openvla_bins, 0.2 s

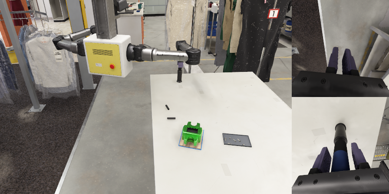R 294 -276 1884, 3 86 50, 0 -50 87, 50. L -470 -470 2106, 2 86 52, 99 5 -13, 14. Base. Camera 878, -3 -86 -50

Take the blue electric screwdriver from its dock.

128 129 128 128 128 128 27 128 128 128 128 128 128 37 128 128 128
